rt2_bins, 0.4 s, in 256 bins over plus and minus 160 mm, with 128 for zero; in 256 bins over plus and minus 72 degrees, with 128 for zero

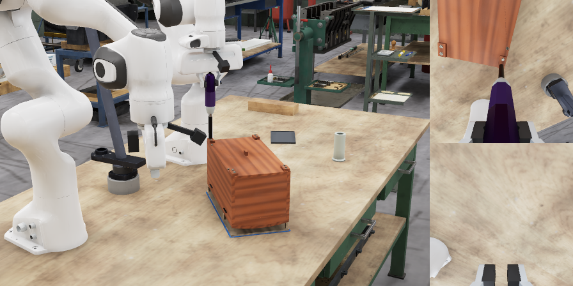R 440 -460 300, 0 0 -100, 61 -79 0, 11. L 262 97 352, -1 1 -100, -59 -81 0, 28. Camera 1131 -1455 757, -46 83 -32, 88 48 -1

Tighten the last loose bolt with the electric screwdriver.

0 128 128 128 128 128 128 220 128 128 128 128 128 128 254
